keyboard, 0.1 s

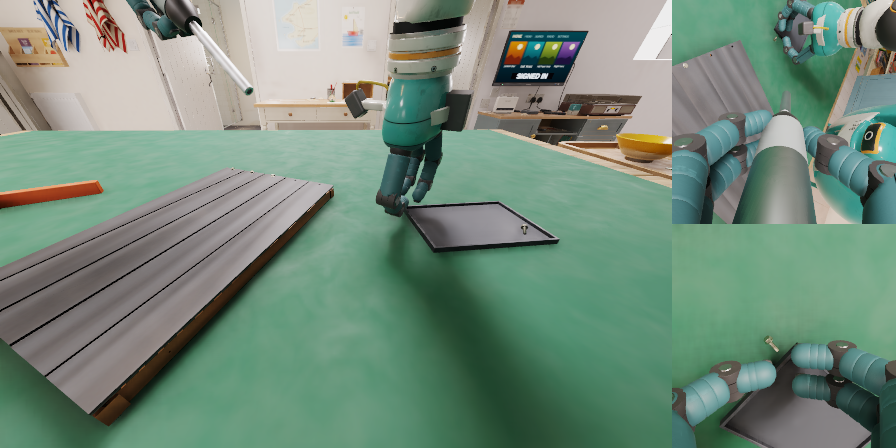R 92 138 265, 11 98 16, 58 -19 79, 10, tips 0 -14 129, 12 13 130, -12 13 131. L -167 -66 315, 64 68 -36, 40 -69 -60, 18, tips 0 20 145, 12 -16 146, -12 -15 145. Base. Camera 158, 0 54 84, 100 0 0

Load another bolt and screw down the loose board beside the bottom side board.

R> x1 L> x15
